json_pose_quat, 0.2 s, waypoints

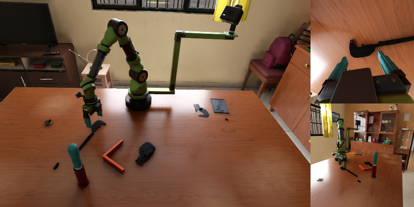R 212 -237 45, 0 1 -100, 93 -38 0, 93. Camera 1037 26 797, -79 7 -61, 4 100 5
{"arm": {"position": [0.212, -0.237, 0.045], "rotation": [0.003, -0.830, -0.557, -0.001], "gripper": 0.093}}

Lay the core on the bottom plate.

{"arm": {"position": [0.213, -0.236, 0.041], "rotation": [0.002, -0.830, -0.558, 0.000], "gripper": 0.094}}
